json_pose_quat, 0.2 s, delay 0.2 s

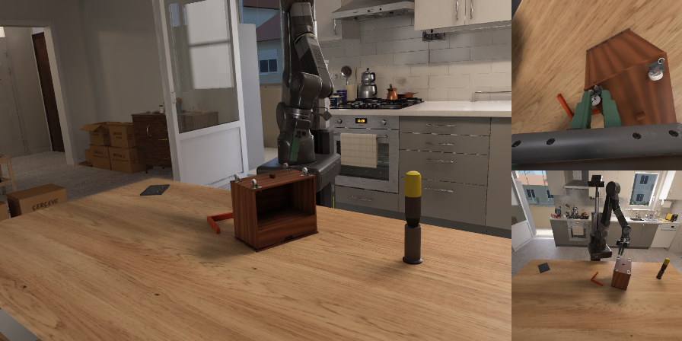R 369 115 224, 17 -17 -97, 81 59 4, 14. Base. Camera 1608 633 503, -86 -45 -23, -45 89 -7
{"arm": {"position": [0.369, 0.115, 0.224], "rotation": [0.113, 0.451, 0.885, -0.037], "gripper": 0.014}, "base": [0.000, 0.000, 0.000]}

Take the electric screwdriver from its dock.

{"arm": {"position": [0.380, 0.143, 0.255], "rotation": [0.109, 0.425, 0.898, -0.038], "gripper": 0.062}}
